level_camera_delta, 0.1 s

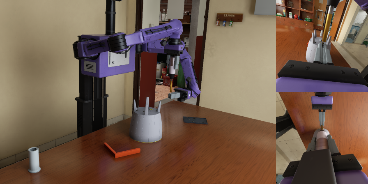R 202 253 1535, 0 100 0, 80 0 -60, 35. L 207 424 1538, -74 0 -67, -67 0 74, 2. Base. Camera 619, 1 26 97, 100 -4 0

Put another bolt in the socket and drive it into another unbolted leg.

R497503496500500500490 L500499500500500500503
